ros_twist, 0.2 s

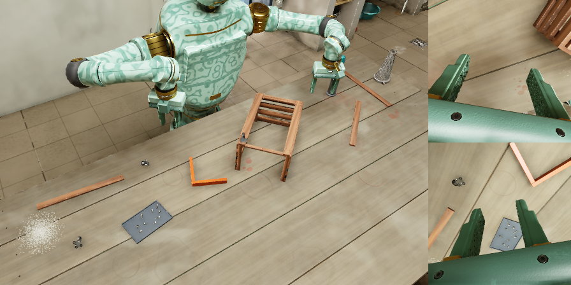R 400 -333 251, 0 0 -100, 71 71 1, 40. L 481 309 185, -1 0 -100, -56 -83 1, 71. Base. Camera 1202 -663 1038, -59 37 -72, 53 85 1

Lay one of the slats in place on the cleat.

right_twist: {linear: {x: 0.000, y: 0.000, z: 0.000}, angular: {x: 0.00, y: 0.00, z: 0.00}}
right_gripper: {position: 0.040}
left_twist: {linear: {x: 0.085, y: 0.068, z: -0.066}, angular: {x: 0.00, y: -0.01, z: 1.82}}
left_gripper: {position: 0.066}
cmd_vel: {linear: {x: 0.000, y: 0.000}, angular: {z: 0.00}}
